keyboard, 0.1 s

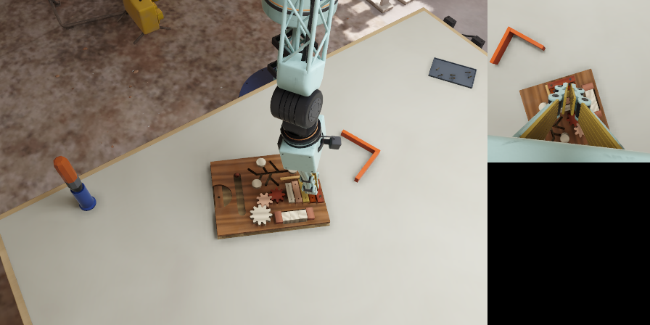R 171 1021 595, 20 98 -2, -30 5 -95, 6. Base. Camera 1103, -1 83 55, 100 1 0

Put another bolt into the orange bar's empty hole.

> a1 f5 s1 x1
